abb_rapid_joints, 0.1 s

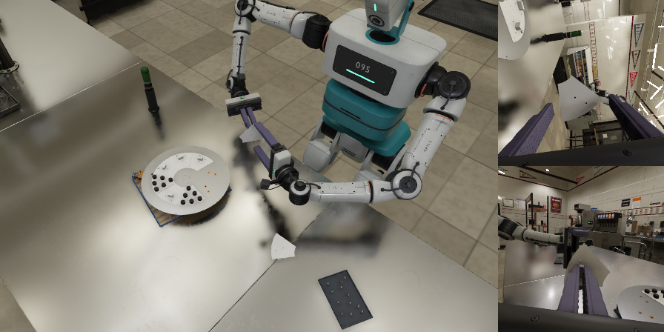R joints 101 88 -147 115 35 45 -153, 401 -217 162, 54 84 -1, 84 -53 -8, 7. L joints 53 11 -68 66 -36 61 -5, 423 -175 171, -34 -94 0, 0 0 100, 100. Torso joints 318. Base. Camera 1085 381 1025, -49 -44 -76, -68 73 1
T_ROB_R: MoveAbsJ [100.8,87.9,-147.5,115.4,35.3,45.0,-152.6], vmax, fine, tool0;
T_ROB_R: g_MoveTo 6.8;
T_ROB_L: MoveAbsJ [53.4,11.0,-68.3,65.5,-35.7,61.1,-4.5], vmax, fine, tool0;
T_ROB_L: g_MoveTo 100.1;
Set_torso [317.6];
Set_base [0.0,0.0,0.0];

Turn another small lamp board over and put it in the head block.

T_ROB_R: g_MoveTo 0.0;
T_ROB_L: MoveAbsJ [53.5,14.0,-67.2,65.3,-34.8,64.6,-5.1], vmax, fine, tool0;
